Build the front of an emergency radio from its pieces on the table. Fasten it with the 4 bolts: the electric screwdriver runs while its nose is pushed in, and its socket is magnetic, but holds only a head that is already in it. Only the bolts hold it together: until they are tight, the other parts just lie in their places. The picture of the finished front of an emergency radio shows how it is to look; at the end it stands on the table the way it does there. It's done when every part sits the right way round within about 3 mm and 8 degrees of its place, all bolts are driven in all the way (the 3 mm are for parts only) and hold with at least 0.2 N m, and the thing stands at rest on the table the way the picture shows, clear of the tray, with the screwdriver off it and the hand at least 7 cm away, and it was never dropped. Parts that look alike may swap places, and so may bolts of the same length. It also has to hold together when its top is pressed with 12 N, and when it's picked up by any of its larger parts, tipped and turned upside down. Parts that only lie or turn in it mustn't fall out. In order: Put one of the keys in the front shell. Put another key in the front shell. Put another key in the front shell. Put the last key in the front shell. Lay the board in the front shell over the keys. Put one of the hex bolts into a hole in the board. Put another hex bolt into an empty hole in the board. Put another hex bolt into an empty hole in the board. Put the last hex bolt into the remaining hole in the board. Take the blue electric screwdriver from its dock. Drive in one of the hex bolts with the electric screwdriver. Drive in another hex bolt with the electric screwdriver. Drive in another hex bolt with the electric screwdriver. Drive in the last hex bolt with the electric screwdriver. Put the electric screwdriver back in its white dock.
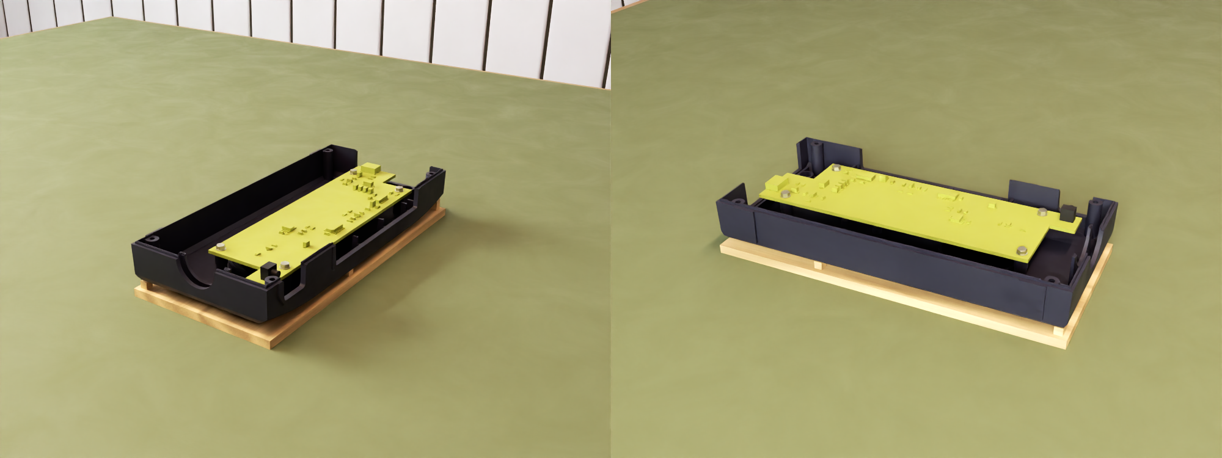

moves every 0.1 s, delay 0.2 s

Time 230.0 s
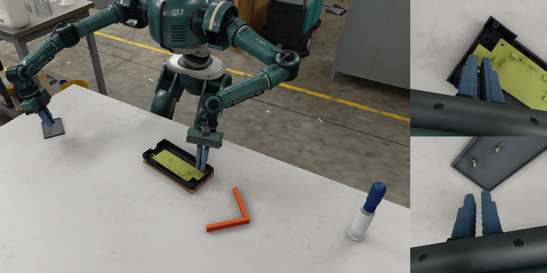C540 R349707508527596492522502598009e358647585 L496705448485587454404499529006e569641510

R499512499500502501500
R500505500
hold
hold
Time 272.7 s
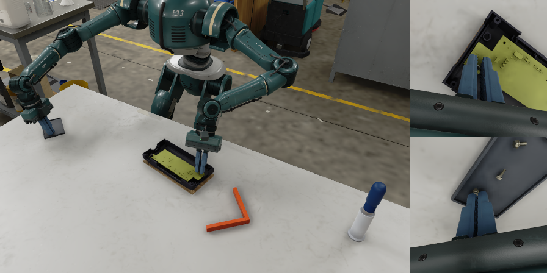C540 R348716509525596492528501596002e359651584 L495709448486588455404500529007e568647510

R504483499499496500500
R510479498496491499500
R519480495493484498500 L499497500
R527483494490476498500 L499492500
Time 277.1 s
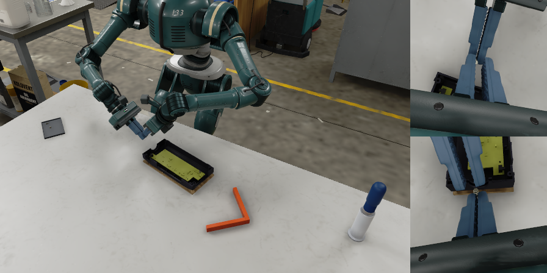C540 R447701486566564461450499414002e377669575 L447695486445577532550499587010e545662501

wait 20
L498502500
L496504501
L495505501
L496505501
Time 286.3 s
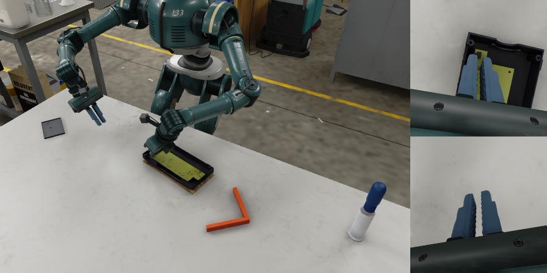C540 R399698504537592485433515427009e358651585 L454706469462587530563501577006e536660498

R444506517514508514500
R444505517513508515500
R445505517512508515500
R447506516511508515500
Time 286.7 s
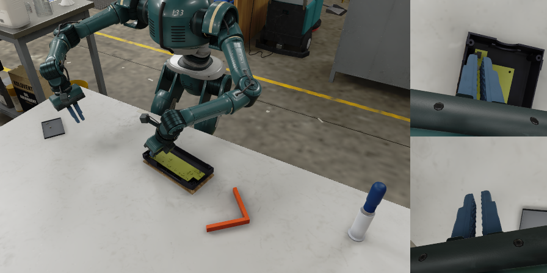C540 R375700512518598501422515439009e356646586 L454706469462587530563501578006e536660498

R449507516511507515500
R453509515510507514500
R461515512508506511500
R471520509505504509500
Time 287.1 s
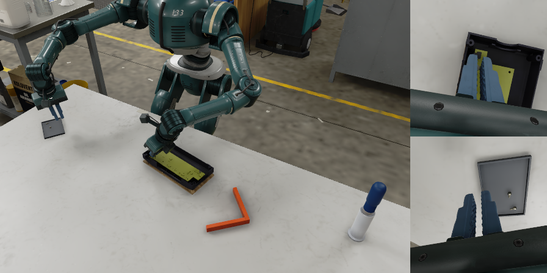C540 R353703519498599517414507450009e357643584 L454706469462587530563501577006e536660498

R485520505503502505500
R495516502501501502500
hold
R500502499
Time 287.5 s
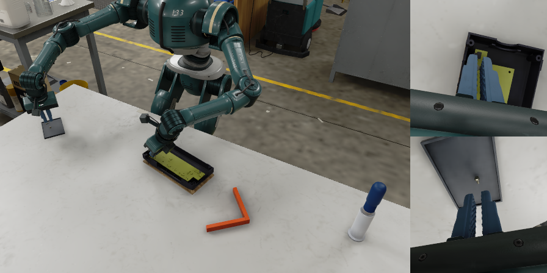C540 R343711522490596524410502456009e359646582 L454706469462587530563501577006e536660498

hold
hold
hold
hold
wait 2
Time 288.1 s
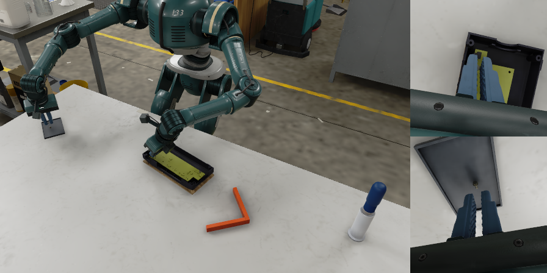C540 R343712522489597524410501456009e359646582 L454706469462587530563501577006e536660498

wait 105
R500505500 L500501500499500499500
R500509500 L499502500498500498500
R500510501 L499502500
R500508501
R500505501
R500502500500500500491
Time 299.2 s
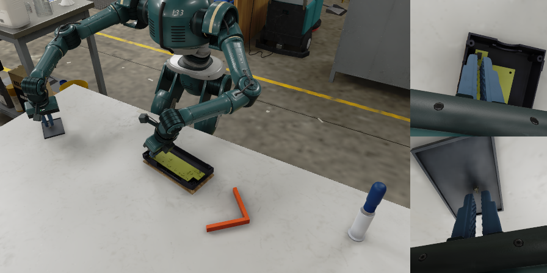C540 R343715522490597524410501456009e359648582 L454707469463589528563501577006e535660498

hold
hold
hold
hold
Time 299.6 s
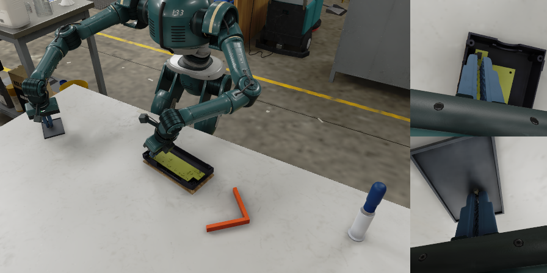C540 R343716522489597524410501456002e359648582 L454707469463589528563501577006e535660498

hold
hold
hold
hold
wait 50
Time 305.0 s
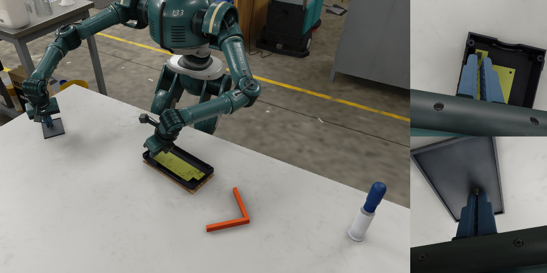C540 R343716522489597524410501456002e359648582 L454707469463589528563501577006e535660498

L500500500499500501500
hold
L500500500499500501500
L500500500499500501500
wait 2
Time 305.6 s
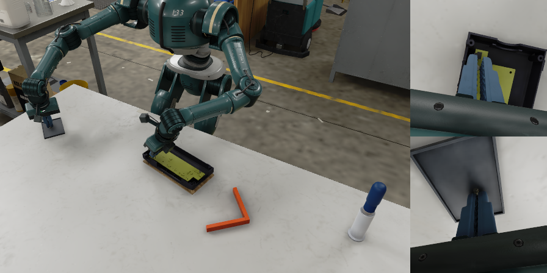C540 R343716522489597524410501456002e359648582 L454707469462588527563503577006e537660498

hold
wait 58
L500500500500500501500
L500501500499500502500
L500501500499500502500
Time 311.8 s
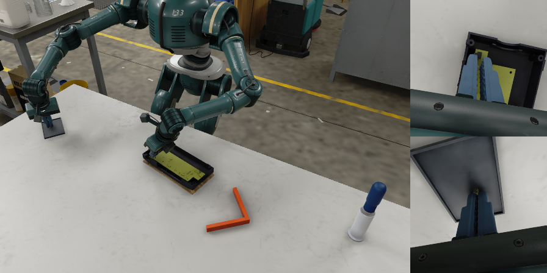C540 R343716522489597524410501456002e359648582 L454707469462588527563504577006e537660498

hold
hold
hold
hold
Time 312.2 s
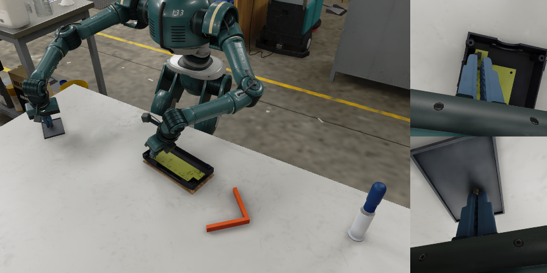C540 R343716522489597524410501456002e359648582 L454707469460588526563506577006e538660499

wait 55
L500501500
L500502500
L500502500
L500502500
L500502500
L500502500
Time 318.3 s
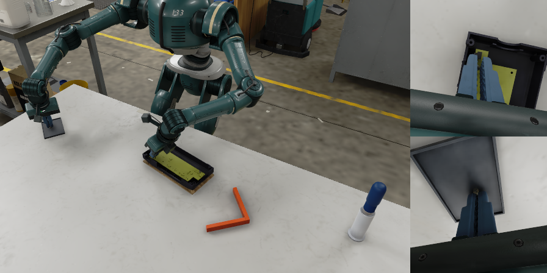C540 R343716522489597524410501456002e359648582 L454707469460588526563506577006e538661499

L500502500500500501500
L500502499
L500502499
L500502500
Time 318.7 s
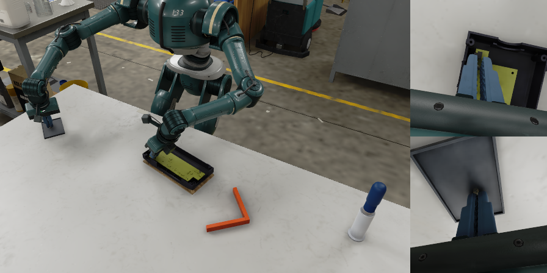C540 R343716522489597524410501456002e359648582 L454708469459587526563507577006e538661499

hold
hold
hold
hold
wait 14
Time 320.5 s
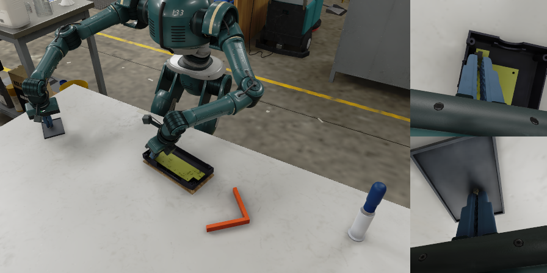C540 R343716522489597524410501456002e359648582 L454709469459587526563507577006e538661499

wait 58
R500497500 L500501500500500500515
R499491500 L500501500500500500504
R503484499499499499500
R509481498497498496500 L499500499500500500500
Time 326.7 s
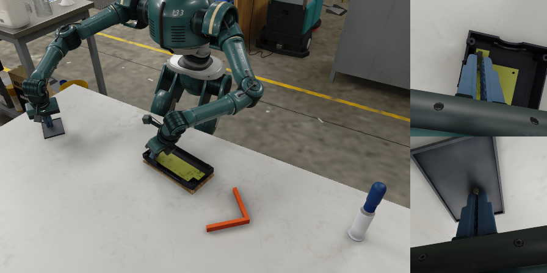C540 R343715522489596524410501456002e359647582 L454709469459587526563507577015e538661499

R518481496495496493500 L499497500
R527483495493494489500 L500493500
R535486494490492485500 L500488500
R541489493488491483500 L500486501
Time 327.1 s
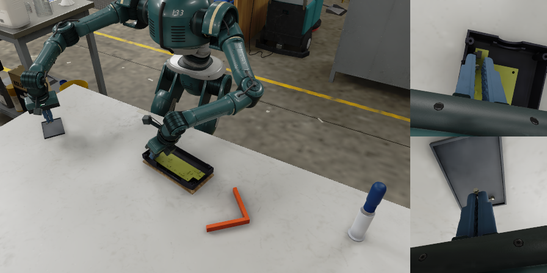C540 R348707521495598518413505452002e356644586 L454708469459587526563507577010e538661499

R546491492485490482500 L498485502
R550491491483489480500 L494484505501499501500
R553491490481488479500 L489483509502498501500
R555492490480488480500 L484483514502498501500e496494497
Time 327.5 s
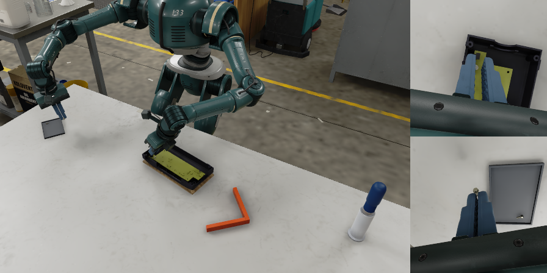C540 R366702518518598499423514438002e352648594 L454702470458587526563507577010e538659498

R554492491479489481500 L479483520503498502500
R552492490479490482500 L475485526504497503500
R548494490480491484500 L471486529504496503500
R547497489481492486500 L467487531505495503500
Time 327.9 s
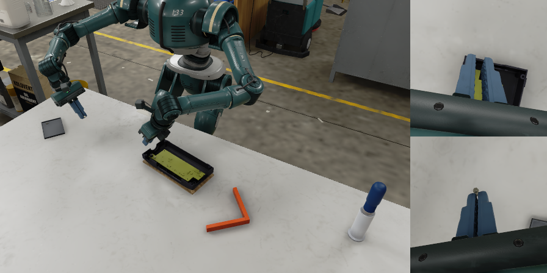C540 R389698514546586477439512422002e352655601 L446695477456585528560505580010e536658497

R542501489484495489500 L465488532505495504500
R536506489488496492500 L466490532505496504500
R527509491493498495500 L468494531505497503500
R518510492497499498500 L469499529504497503500
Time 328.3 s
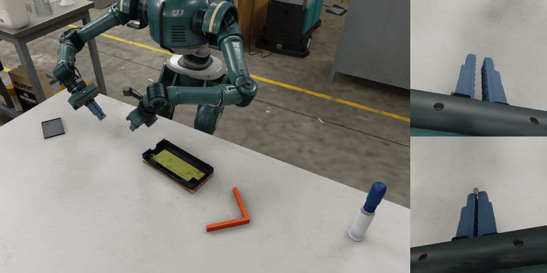C540 R408698509563568463448501414002e355664602 L432690490449581530554503584010e530660497

R509509495 L472505524503497502500
R504504498 L476513519502498501500
L481516514501499501500
R500500500 L487515509
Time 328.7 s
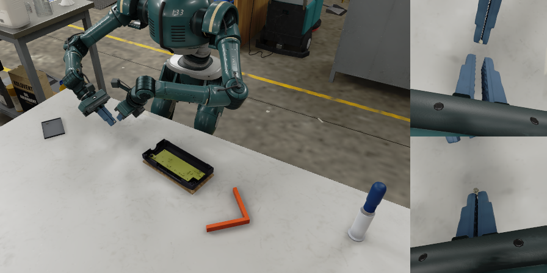C540 R414701506566565461450499413002e358667599 L420690502446578532550500586010e522663498

L493509504
hold
L500501501
hold
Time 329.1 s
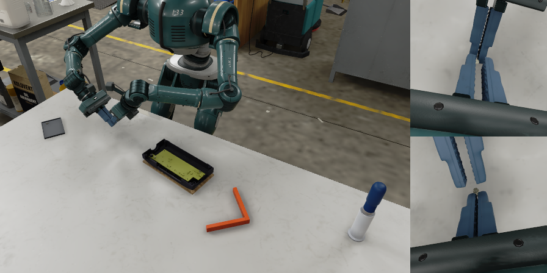C540 R415701506566565461450499414002e358667599 L415695505445577532550499587010e519665499

hold
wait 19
L499501500
L496503500
L494506501
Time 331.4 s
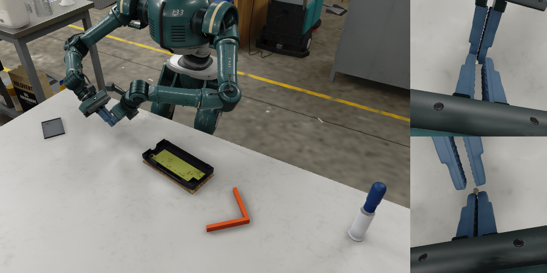C540 R415701506566565461450499414002e358667599 L415695505445577532550500587010e519665499

L495506502
L497504501
L499502501
L499501500500500500490
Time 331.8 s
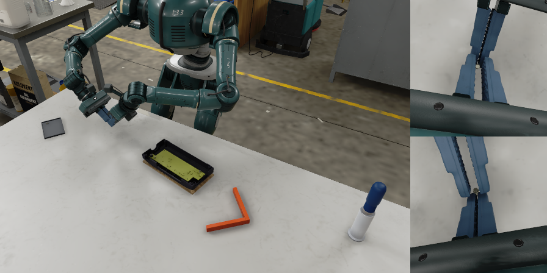C540 R415701506566565461450499414002e358667599 L413697506445577532550499587010e517666499

L500500500
hold
hold
hold
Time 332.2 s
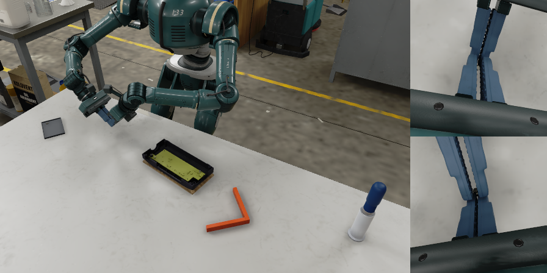C540 R414701506565565461450499414002e358667599 L413698506445577532550499587006e517666499

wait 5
R500500500500500500514
R500500500500500500508
hold
hold
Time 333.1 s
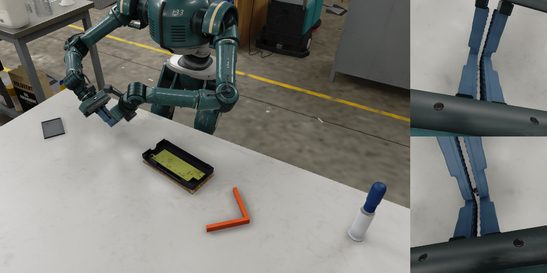C540 R415701506566565461450499414014e358667599 L413698506445577532550499587006e517666499

R499499501
R495496502
R493494503
hold
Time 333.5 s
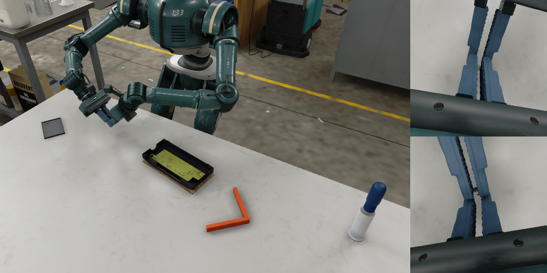C540 R414701506565565461450499414009e357667600 L413698506445577532550500587006e517666499

hold
R501500501
hold
R500500500
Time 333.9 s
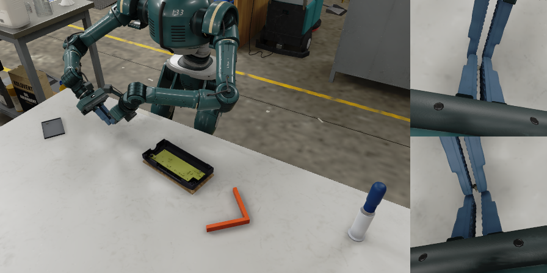C540 R413700507565565461450499414009e357666601 L413698506445577532550499587006e517666499

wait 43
R496496503 L503496498
R490492505502501500500 L508492495
R482490507506504500500 L515489491500498499500
R475492507510506500500 L522490488500497498500
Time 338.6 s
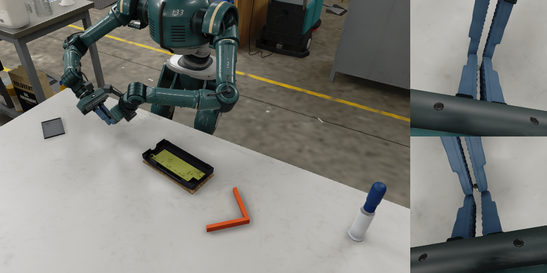C540 R412699508566565461450499414009e356665602 L414697505445577532550500587006e519666499

R469495508516510500500 L526492485499496497500
R463498509521514500500 L529494483499495496500
R459501510525517501500 L533496480499493496500
R456504511528520503500 L537500478499492495500
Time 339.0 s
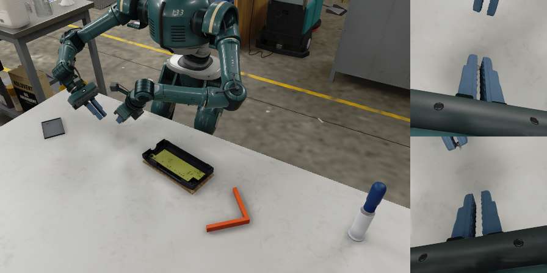C540 R400696511561571466440515422009e352660603 L423693500446579529546499589006e528662498

R453505511530524504500 L541502476498491495500
R450505511531527506500 L543503476498490495500
R449505511530529508500 L542505478498490495500
R449505511529530509500 L539507479498491495500
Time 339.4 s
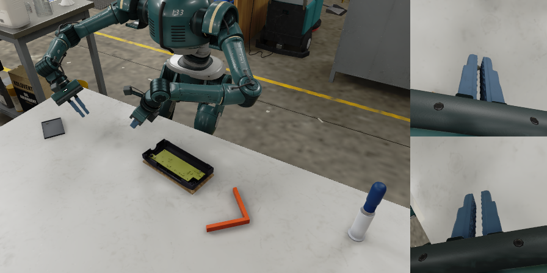C540 R381697516550584481419539456009e351652601 L439693490448583520534498594006e542659499

R449507511528531511500 L535510481498492496500
R450508511526531513500 L531514483499493497500
R453509511523530514500 L522518487499495498500
R454511510521529515500 L514521492499496498500
